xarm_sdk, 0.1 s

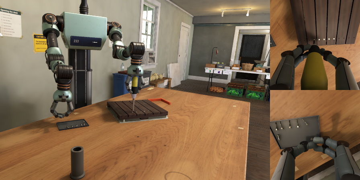R 593 -249 803, -1 -9 -100, -5 -100 9, 0, tips 0 -4 129, 12 4 130, -12 3 130. L 649 138 935, -2 0 -100, 22 98 0, 23, tips 0 20 145, 12 -19 147, -12 -21 146. Base. Camera 1579 -377 1168, -85 48 -21, 48 88 5
right.set_servo_cartesian([592.8, -249.4, 803.4, 175.0, 0.3, -2.7])
right.set_gripper_position(0)
right.move_thumb(0.0, -4.4, 129.1)
right.move_index(11.5, 3.8, 130.5)
right.move_middle(-11.5, 2.6, 129.8)
left.set_servo_cartesian([648.8, 138.4, 934.6, -180.0, -1.4, 167.3])
left.set_gripper_position(156)
left.move_thumb(0.0, 20.4, 145.3)
left.move_index(11.5, -18.7, 146.6)
left.move_middle(-11.5, -20.9, 146.2)
base.move(0.0, 0.0, 0.0)

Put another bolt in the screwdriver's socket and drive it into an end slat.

right.set_servo_cartesian([592.3, -249.7, 803.4, 175.0, 0.2, -2.7])
right.move_thumb(0.0, 2.3, 124.6)
right.move_index(11.5, -1.2, 127.5)
right.move_middle(-11.5, -1.1, 127.3)
left.set_servo_cartesian([652.4, 137.2, 953.5, -180.1, -1.3, 167.3])
left.set_gripper_position(54)
left.move_thumb(0.0, -2.3, 135.6)
left.move_index(11.5, -1.2, 140.3)
left.move_middle(-11.5, -2.8, 139.3)
base.move(-0.1, -0.1, 0.0)
